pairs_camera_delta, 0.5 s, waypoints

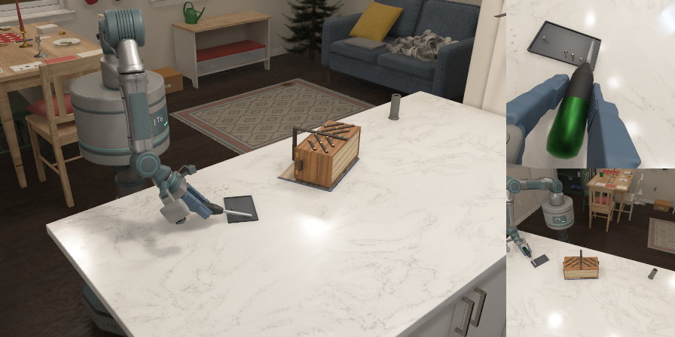R -144 135 1598, 66 61 44, 16 46 -87, 36. Base. Camera 1674, -1 -88 -47

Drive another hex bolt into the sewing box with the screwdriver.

position x=+4 y=-1 z=+1 rotation rx=-0.4 ry=-0.5 rz=-0.1 grip=-36 | base forward=+0 left=+0 turn_left=+0.0
